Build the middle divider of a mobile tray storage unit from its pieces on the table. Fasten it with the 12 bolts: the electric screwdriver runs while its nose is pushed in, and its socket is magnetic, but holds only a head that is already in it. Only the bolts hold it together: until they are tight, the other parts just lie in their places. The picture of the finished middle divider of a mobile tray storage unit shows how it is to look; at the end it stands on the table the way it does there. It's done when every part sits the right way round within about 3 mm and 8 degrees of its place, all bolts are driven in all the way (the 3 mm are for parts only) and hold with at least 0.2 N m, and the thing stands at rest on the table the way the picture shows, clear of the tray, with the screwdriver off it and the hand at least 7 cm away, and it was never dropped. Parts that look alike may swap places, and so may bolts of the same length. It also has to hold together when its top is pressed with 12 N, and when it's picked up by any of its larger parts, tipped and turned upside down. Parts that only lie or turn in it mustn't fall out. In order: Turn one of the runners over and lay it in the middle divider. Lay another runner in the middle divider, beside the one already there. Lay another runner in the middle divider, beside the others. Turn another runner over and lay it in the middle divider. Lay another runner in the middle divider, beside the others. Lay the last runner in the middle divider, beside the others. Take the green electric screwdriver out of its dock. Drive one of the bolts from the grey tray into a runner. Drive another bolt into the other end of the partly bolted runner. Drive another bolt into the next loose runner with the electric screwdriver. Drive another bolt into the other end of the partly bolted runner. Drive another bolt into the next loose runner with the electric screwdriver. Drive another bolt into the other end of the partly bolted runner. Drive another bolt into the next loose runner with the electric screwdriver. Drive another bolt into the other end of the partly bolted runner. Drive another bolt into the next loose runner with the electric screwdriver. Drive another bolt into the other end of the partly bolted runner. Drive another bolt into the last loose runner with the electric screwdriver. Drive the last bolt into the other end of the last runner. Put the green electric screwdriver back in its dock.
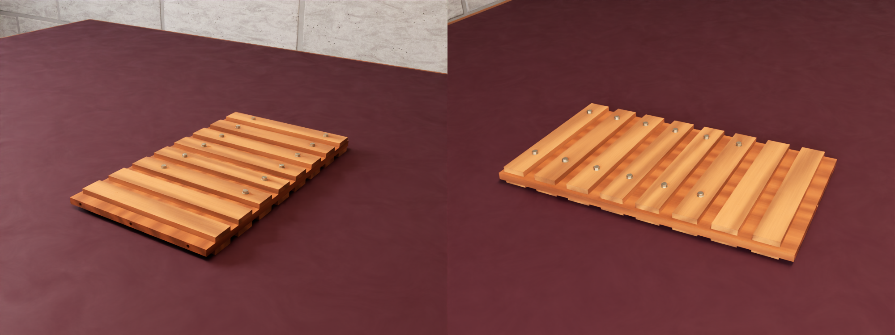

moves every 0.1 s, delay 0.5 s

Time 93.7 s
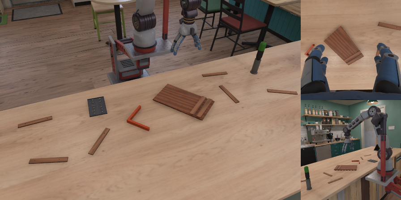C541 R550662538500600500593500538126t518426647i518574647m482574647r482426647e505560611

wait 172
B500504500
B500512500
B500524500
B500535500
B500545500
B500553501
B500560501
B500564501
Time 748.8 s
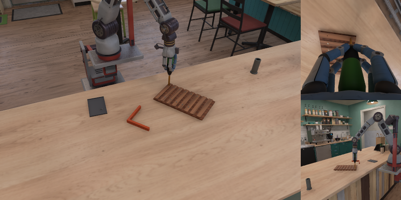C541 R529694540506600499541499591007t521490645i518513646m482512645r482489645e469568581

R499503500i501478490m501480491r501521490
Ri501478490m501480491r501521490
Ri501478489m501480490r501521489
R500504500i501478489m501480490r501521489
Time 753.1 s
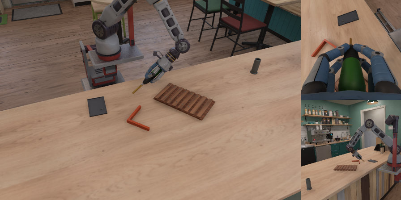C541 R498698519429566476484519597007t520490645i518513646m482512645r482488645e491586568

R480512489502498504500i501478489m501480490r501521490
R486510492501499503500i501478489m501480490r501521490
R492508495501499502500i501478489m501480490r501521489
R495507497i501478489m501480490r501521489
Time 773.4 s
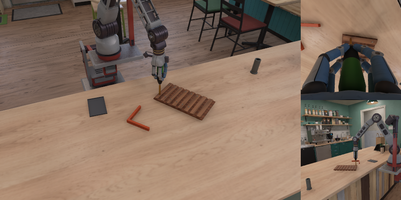C541 R514694518506600499541498591007t520490645i518513646m482512645r482489645e464569571

R500504500i501478490m501480490r501521490
Ri501478490m501480490r501521490
Ri501478490m501480490r501521490
Ri501479490m501479490r501521490
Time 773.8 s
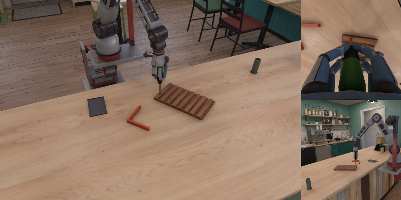C541 R514694518506600499541498591007t520490645i518513646m482512645r482489645e464569571

Ri501479490m501480490r501521490
Ri501478490m501480490r501521490
Ri501478490m501480490r501521490
Ri501478490m501480490r501521490
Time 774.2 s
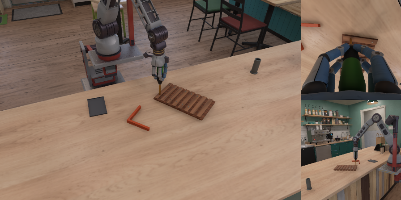C541 R514694518506600499541498591007t520490645i518513646m482513645r482489645e464569571

Ri501478490m501480490r501521490
Ri501478490m501480490r501521490
Ri501478490m501480490r501521490
Ri501478490m501480490r501521490
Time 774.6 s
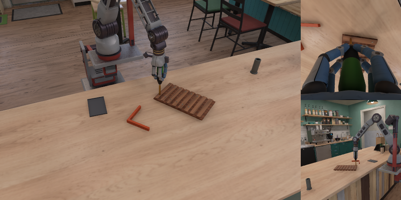C541 R514694518506600499541498591007t520490645i518513646m482512645r482489645e464569571

Ri501478490m501480490r501521490
Ri501479490m501480490r501521490
Ri501479490m501480490r501521490
Ri501478490m501480490r501521490
Ri501478490m501480490r501521490
Ri501478490m501480490r501521490
Ri501479490m501480490r501521490
Ri501479490m501480490r501521490
Ri501479490m501480490r501521490
Ri501478490m501480490r501521490
Ri501478490m501480490r501521490
Ri501478490m501480490r501521490
Ri501479490m501480490r501521490
Ri501479490m501480490r501521490
Ri501479490m501480490r501521490
Ri501479490m501480490r501521490
Ri501478490m501480490r501521490
Ri501478490m501480490r501521490
Ri501479490m501480490r501521490
Ri501479490m501480490r501521490
Ri501479490m501480490r501521490
Ri501479490m501480490r501521490
Ri501479490m501480490r501521490
Ri501479490m501480490r501521490
Ri501479490m501480490r501521490
Ri501479490m501480490r501521490
Ri501479490m501480490r501521490
Ri501479490m501480490r501521490
Ri501479490m501480490r501521490
Ri501479490m501480490r501521490
Ri501479490m501480490r501521490
Ri501479490m501480490r501521490
Ri501479490m501480490r501521490
R500501500i501479490m501480490r501521490
R499497500i501479490m501480490r501521490
R504496502499500504500i501479490m501480490r501521490
R512499505496500510500i501479490m501480490r501521490
R519500507494500515500i501478490m501480490r501521490
R521502508493500517500i501478490m501480490r501521490
R521503508493500517500i501478490m501480490r501521490
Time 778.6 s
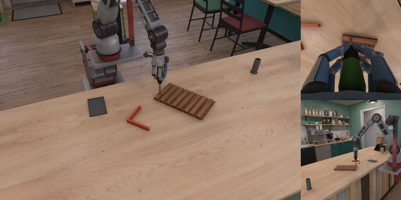C541 R514694518506600499541498591007t520490645i518513646m482512645r482489645e464569571

R520504508493500516500i501478489m501480490r501521489
R518502506494500514500i501478489m501480490r501521489
R514499505496500511500i501478489m501480490r501521490
R511494504497500507500i501478489m501480490r501521490
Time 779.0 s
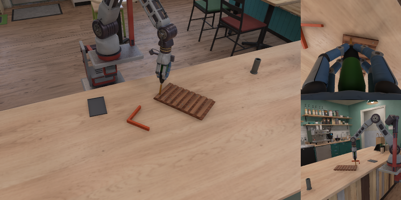C541 R519694520491599493540510591007t520490645i518513646m482512645r482489645e469571572

R509488503499499503500i501478489m501480490r501521490
R511484504501498500500i501478489m501480490r501521490
R517482507502497498500t497512494i501478489m501480490r501521490
R527481511503495497500i501478489m501480490r501521490
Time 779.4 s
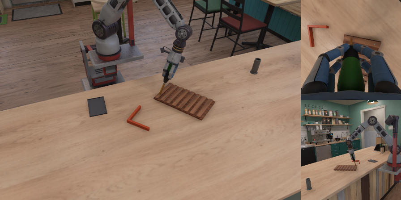C541 R526695523469594485536527589007t520490645i518513646m482512645r482489645e483578573

R535479513504493496500i501478489m501480490r501521490
R541479515506492495500i501478489m501480490r501521490
R544479516507490494500i501478489m501480490r501521490
R546481517507488493500i501478489m501480490r501521490
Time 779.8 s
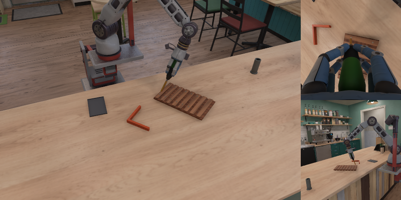C541 R531690525466592483533528590007t520490645i518513646m482512645r482489645e486579575

R547482518507487493500i501478489m501480490r501521490
R547484518507486492500i501478489m501480490r501521490
R547485517507486491500i501478489m501480490r501521490
R547485517506486491500i501478489m501480490r501521490
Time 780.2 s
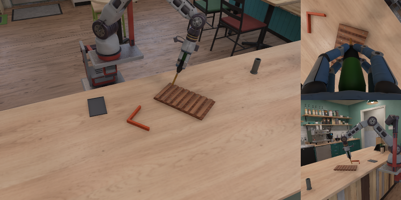C541 R546682531473595487525520595007t520490645i518513646m482512645r482489645e488579578

R548486518505486491500i501478489m501480490r501521490
R547488519504488492500i501478489m501480490r501521489
R545489518504489493500i501478489m501480490r501521489
R540490515503491494500i501478489m501480490r501521490
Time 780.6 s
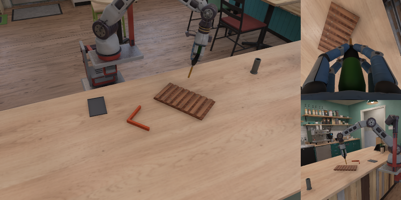C541 R567675538486599493507509599007t520490645i518513646m482512645r482489645e494583580

R534492512502494495500i501478489m501480490r501521490
R526494510501496496500i501478489m501480490r501521490
R518496507501497498500i501478489m501480490r501521489
R512497505i501478489m501480490r501521489
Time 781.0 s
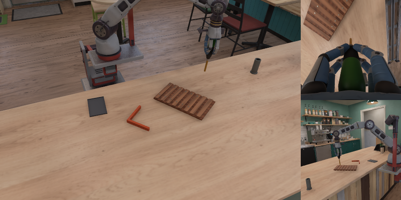C541 R587669546498600498489502599007t520490645i518513646m482512645r482489645e501589581

R509498503500499499500i501478489m501480490r501521490
R506498503i501478489m501480490r501521490
Ri501478489m501480490r501521490
Ri501478489m501480490r501521489
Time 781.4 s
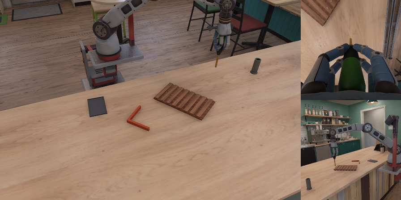C541 R600666551504600501480500598007t520490645i518513646m482512645r482489645e509597581

Ri501478489m501480490r501521489
Ri501478489m501480490r501521490
Ri501478489m501480490r501521490
Ri501478489m501480490r501521490
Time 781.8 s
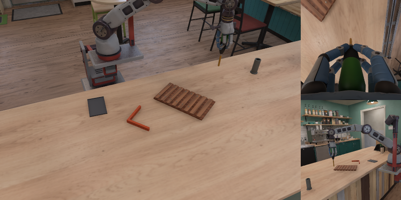C541 R604666553505600501479500598007t520490645i518513646m482512645r482489645e512600582

Ri501478489m501480490r501521490 B500502500
Ri501478489m501480490r501521490 B500509500
Ri501478489m501480490r501521490 B500520500
Ri501478489m501480490r501521490 B500532500
Ri501478489m501480490r501521490 B500542500
Ri501478489m501480490r501521490 B501551500
Ri501478489m501480490r501521490 B501559500
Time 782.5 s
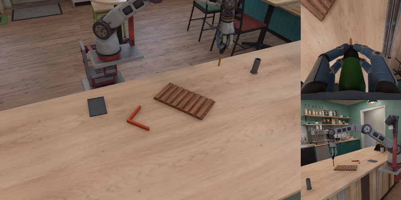C541 R604666553505600501479500598007t520490645i518513646m482512645r482489645e512600582

Ri501478489m501480490r501521490 B500564500
Ri501478489m501480490r501521490 B500567500
Ri501478489m501480490r501521490 B500567500
Ri501478489m501480490r501521490 B500566500
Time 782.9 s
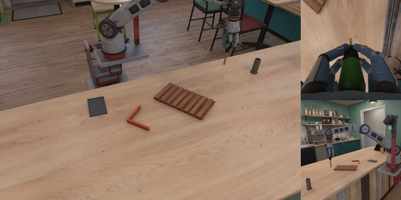C541 R615666557505600501479500598007t520490645i518513646m482512645r482489645e523600586

Ri501478489m501480490r501521490 B501562500
Ri501478489m501480490r501521490 B501557500
Ri501478489m501480490r501521490 B500549500
Ri501478489m501480490r501521490 B500539500
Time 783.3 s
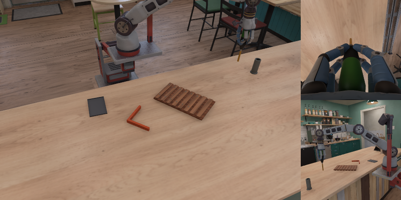C541 R639666567505600501479500598007t520490645i518513646m482512645r482489645e547600596

Ri501478489m501480490r501521490 B500528500
Ri501478489m501480490r501521490 B500517500
Ri501478489m501480490r501521490
Ri501478489m501480490r501521490
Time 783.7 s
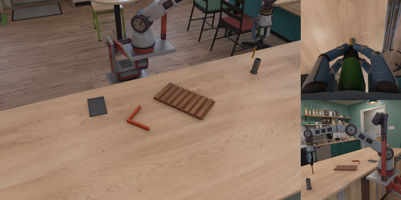C541 R664666577505600501479500598007t520490645i518513646m482512645r482489645e572600606

Ri501478489m501480490r501521490
Ri501478489m501480490r501521490
Ri501478488m501480490r501521489
Ri501478488m501480490r501521489
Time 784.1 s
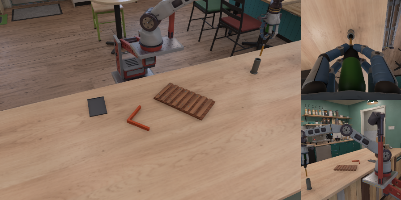C541 R677666582505600501479500598007t520490645i518513646m482512645r482489645e584600611

Ri501478489m501480490r501521490
Ri501478489m501480490r501521490
Ri501478489m501480490r501521490
Ri501478489m501480490r501521490
Ri501478489m501480491r501521490
Ri501478489r501521490
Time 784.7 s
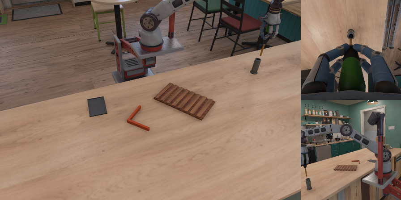C541 R676666582505600501479500598007t520490645i518513646m482512645r482488645e584600611

Rm501480490r501521489
Ri501478489m501480490r501521490
Ri501478489m501480490r501521490
Ri501478489m501480490r501521490
R499500500i501478489m501480490r501521490
R497503500i501478489m501480490r501521490
R496507500i501478489m501480490r501521490
R496515500i501478489m501480490r501521490
R498522499i501478489m501480490r501521490
R498528499i501478489m501480490r501521490
R498530500501500500500i501478489m501480490r501521490
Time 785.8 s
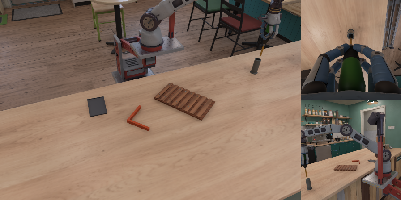C541 R676667582505600501479500598007t520490645i518513646m482512645r482488645e584600611

R499530500i501478489m501480490r501521490
R499529499i501478489m501480490r501521490
R500525500i501478489m501480490r501521490
R500520500i501478489m501480490r501521490
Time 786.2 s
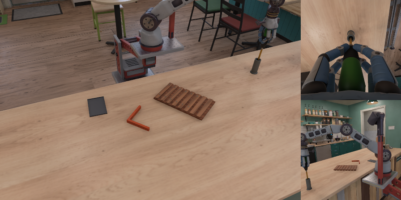C541 R675674582505600501479500598007t520490645i518513646m482512645r482488645e584599611

R500513500i501478489m501480490r501521490
R499508500i501478489m501480490r501521490
Ri501478489m501480490r501521490
Ri501478489m501480490r501521490
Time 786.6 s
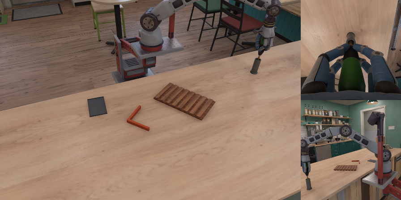C541 R675687582505600502479499598007t520490645i518513646m482512645r482488645e585602610

Ri501478489m501480490r501521490
Ri501478489m501480490r501521490
Ri501478489m501480490r501521490
R500500500i501478489m501480490r501521490
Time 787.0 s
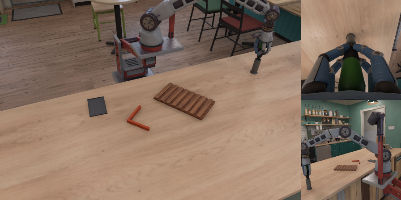C541 R674693582505600502479499598007t520490645i518513646m482512645r482488645e586603610

R500501500i501478489m501480490r501521490
R500503500i501478489m501480490
R500503500i501478489m501480490
R500503500i501478489m501480490
R500503501i501478489m501480490
R500503501i501478489m501480490
R500503500i501478489m501480490
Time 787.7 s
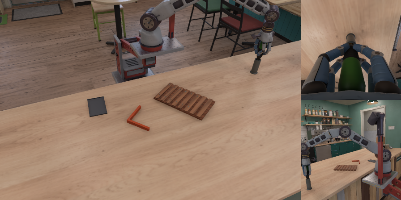C541 R675693582505600502479499598007t520490645i518513646m482512645r482488645e587604610

R499503499i501478489m501480490
R499503500i501478489m501480490
R500503500i501478489m501480490
R500504500
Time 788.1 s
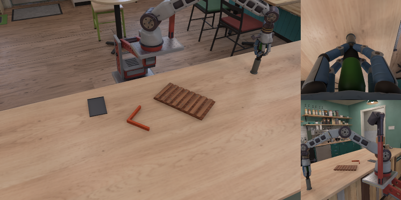C541 R675695582505600502479499598007t520490645i518513646m482512645r482488645e587604610

R500499500
Rt498512495
hold
hold
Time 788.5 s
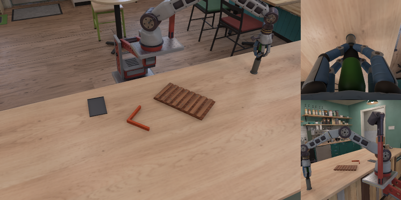C541 R675697582505600502479499598007t520490645i518513646m482512645r482488645e587605610

Rt498512494
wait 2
R500500499t499507497i500487495m500489495r500512495
Rt500501500i500499500m500499500r500501500
Rt500499500i500501500m500501500r500499500
hold
Rt499499500m500501500r500499500
Rt499498500i500501500m500501500r500499500
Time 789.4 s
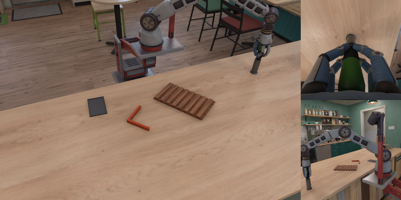C541 R675697582505600502479499598007t520490645i518513646m482512645r482488646e587605610

Rt499495500i500504500m500505500r500495500
Rt498488501i500510500m500511501r500489500
Rt498483501i500515500m500517501r500484500
Rt498485501i500518500m500521501r500485501
Rt499488501m500515501r500488501
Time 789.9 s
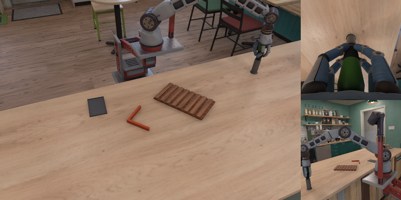C541 R675697582505600502479499598010t521488645i518515646m482514645r482487646e587605609

Rt500491500i500510500m500511500r500490500
Rt500492500i500506500r500492500
Rm500502500
hold
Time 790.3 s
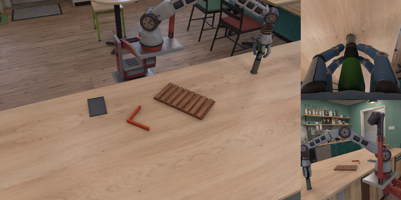C541 R675697582505600502479499598035t519474646i518526646m482526646r482475646e587605609

hold
Rr500499500
hold
hold
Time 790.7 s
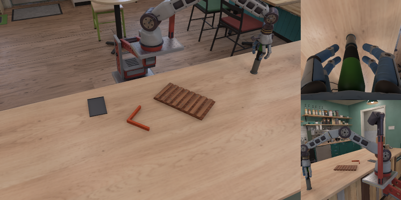C541 R675697582505600502479499598059t518462647i518538646m482539646r482463647e587605609

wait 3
R500497500
R499492500
R499484500
R500478500
R500471500
R500466500
R500463500
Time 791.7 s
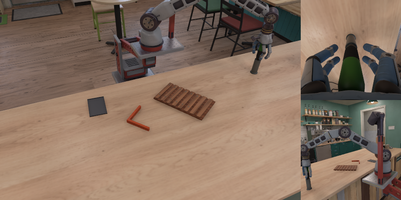C541 R674696582505600502479499598062t518461647i518539646m482539647r482461647e587605610

R500463500
R500465500
R500471500
R500479500
